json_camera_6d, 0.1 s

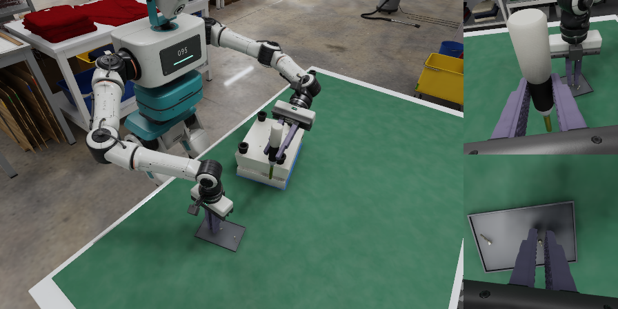R -60 239 937, 0 73 69, -78 -43 45, 11. L 126 -5 866, -49 84 -23, -83 -38 40, 29. Base. Camera 840, 0 -73 -68
{"right": {"position": [-0.060, 0.239, 0.937], "rotation": [-0.624, 0.536, -0.568, -0.782, -0.431, 0.451], "gripper": 0.011}, "left": {"position": [0.126, -0.005, 0.866], "rotation": [-0.252, -0.387, -0.887, -0.835, -0.376, 0.402], "gripper": 0.029}, "base": [0.000, 0.000, 0.000]}

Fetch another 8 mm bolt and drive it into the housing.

{"right": {"position": [-0.060, 0.243, 0.941], "rotation": [-0.624, 0.536, -0.569, -0.781, -0.429, 0.453], "gripper": 0.011}, "left": {"position": [0.126, -0.006, 0.866], "rotation": [-0.252, -0.389, -0.886, -0.835, -0.376, 0.402], "gripper": 0.000}, "base": [0.000, 0.000, 0.000]}
